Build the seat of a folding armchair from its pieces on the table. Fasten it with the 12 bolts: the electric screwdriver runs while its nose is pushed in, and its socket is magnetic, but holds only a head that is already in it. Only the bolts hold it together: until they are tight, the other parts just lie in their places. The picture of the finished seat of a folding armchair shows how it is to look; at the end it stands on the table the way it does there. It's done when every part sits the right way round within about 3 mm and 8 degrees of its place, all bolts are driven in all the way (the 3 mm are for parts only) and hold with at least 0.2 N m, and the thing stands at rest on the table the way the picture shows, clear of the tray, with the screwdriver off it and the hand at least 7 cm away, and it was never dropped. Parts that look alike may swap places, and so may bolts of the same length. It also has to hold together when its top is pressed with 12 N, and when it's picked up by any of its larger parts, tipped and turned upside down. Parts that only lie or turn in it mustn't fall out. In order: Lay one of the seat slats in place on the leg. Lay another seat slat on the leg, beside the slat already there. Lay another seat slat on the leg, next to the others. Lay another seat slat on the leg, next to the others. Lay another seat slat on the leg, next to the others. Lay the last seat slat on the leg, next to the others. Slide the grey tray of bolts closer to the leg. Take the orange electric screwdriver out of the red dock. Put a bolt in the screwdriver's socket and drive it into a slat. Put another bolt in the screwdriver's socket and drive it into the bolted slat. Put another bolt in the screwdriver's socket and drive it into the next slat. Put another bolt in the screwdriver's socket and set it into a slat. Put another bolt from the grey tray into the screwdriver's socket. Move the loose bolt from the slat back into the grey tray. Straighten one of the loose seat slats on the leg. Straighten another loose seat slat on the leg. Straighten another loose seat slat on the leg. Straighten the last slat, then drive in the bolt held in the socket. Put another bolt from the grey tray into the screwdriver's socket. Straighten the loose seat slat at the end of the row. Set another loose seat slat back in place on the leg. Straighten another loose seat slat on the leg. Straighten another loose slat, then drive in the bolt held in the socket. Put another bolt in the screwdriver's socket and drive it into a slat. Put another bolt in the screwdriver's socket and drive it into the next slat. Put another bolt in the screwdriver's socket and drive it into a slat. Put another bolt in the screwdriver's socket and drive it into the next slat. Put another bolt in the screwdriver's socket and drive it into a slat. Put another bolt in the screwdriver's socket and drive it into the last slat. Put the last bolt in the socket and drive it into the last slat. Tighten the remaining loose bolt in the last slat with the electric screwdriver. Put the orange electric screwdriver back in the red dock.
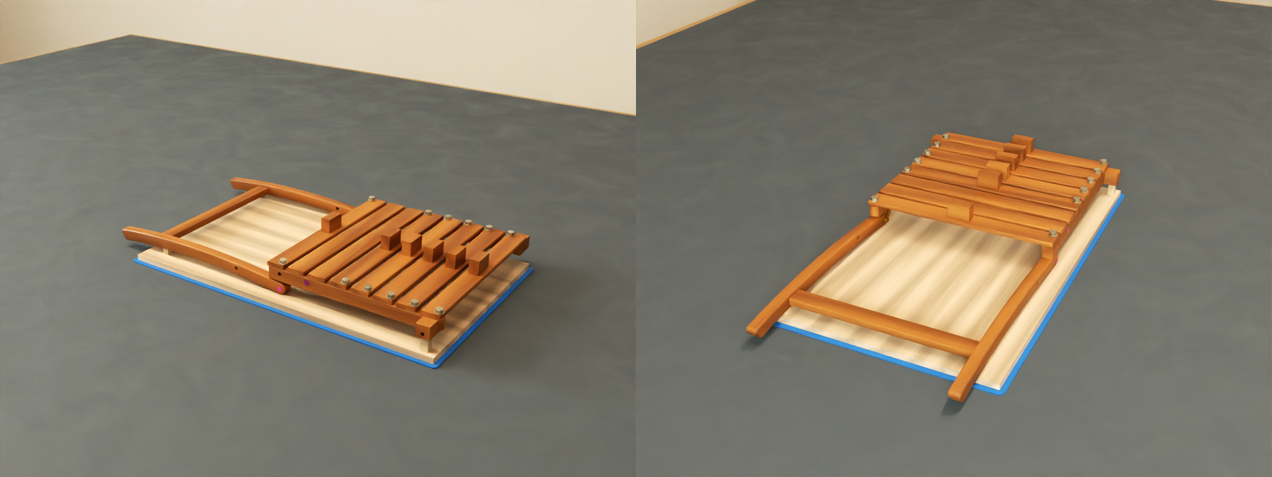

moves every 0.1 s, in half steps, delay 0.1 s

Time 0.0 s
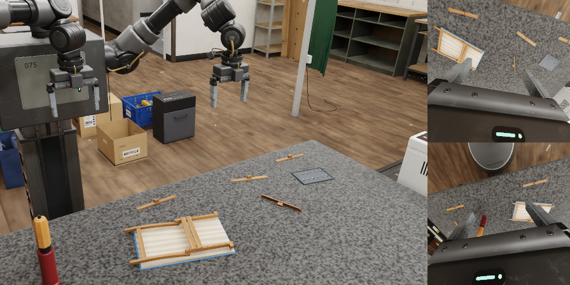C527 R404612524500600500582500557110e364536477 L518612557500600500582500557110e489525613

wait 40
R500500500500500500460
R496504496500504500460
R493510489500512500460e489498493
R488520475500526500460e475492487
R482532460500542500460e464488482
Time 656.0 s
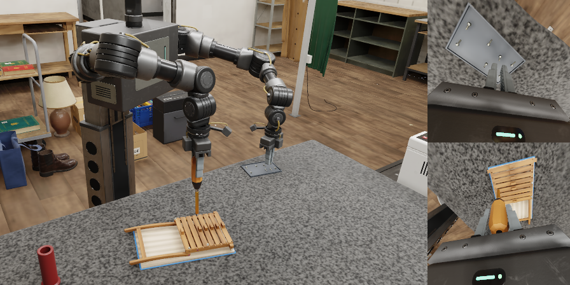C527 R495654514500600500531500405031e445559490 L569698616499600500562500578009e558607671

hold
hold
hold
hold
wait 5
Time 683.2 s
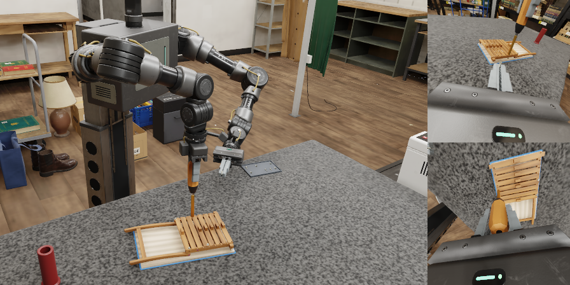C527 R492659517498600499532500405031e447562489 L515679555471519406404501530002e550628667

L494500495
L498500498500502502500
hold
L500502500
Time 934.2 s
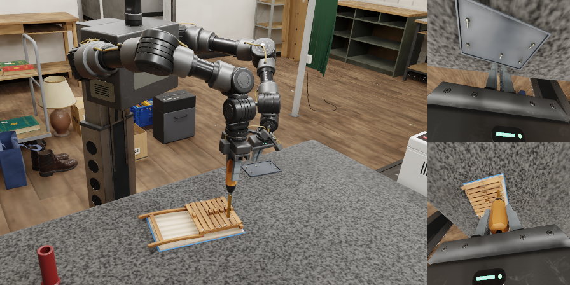C527 R522653511497600499536500407032e467560507 L554697621486595527411500454007e555591648

R511504491 L504520496e496526498
R513506489 L502522496
R511508491 L502520498
R504506496 L500516498
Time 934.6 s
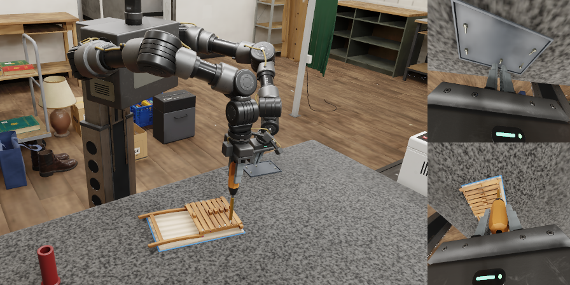C527 R524655509497600499536500407032e468561507 L555701620485595527411500454007e555594647

R498504498 L498512500
R496500500
R496498500
R496496500
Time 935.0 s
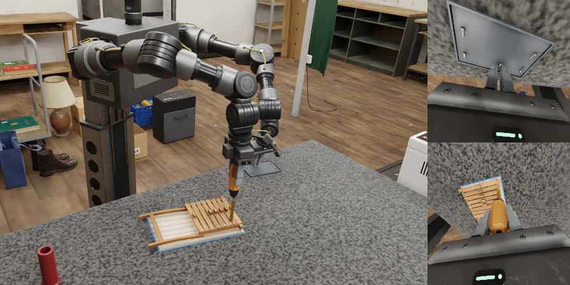C527 R524656508497600499536500407032e468562507 L555703620486595527411500454007e554596646

R496496498
R498498496
hold
R504498500
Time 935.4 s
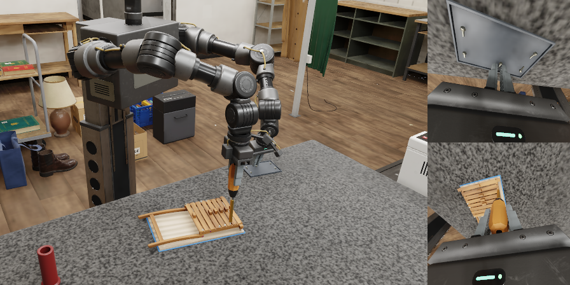C527 R524656508497600499536500407032e468562507 L555703620486595527411500454007e554596646

R504498502
R502498504
R500498504
R498498504
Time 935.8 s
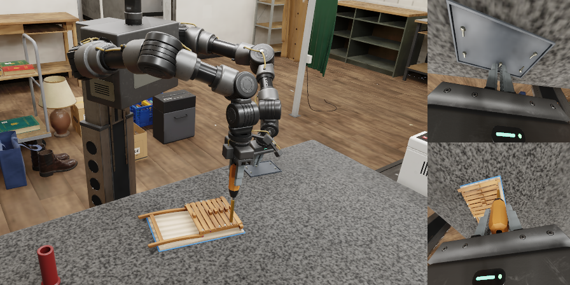C527 R524656508497600499536500407032e469562507 L555703620486595527411500454007e554596646

R496498500
R496498496
R500498496
R502498498
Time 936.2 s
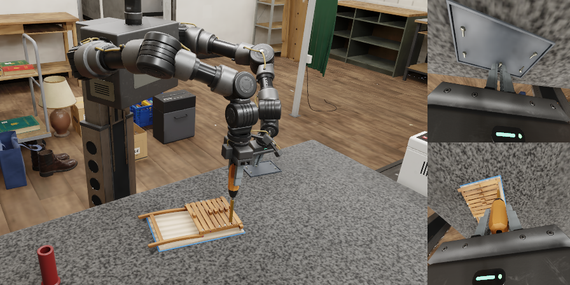C527 R524656508497600499536500407032e468562507 L555703620486595527411500454007e554596646

hold
R502498502
R500498504
R499498506
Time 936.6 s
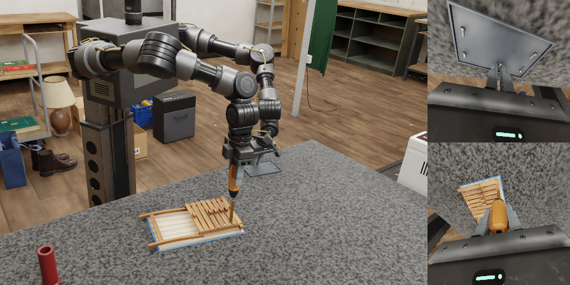C527 R524656508497600498536500407032e468562507 L555703620486595527411500454007e554596646

hold
R498500500
hold
R498500496
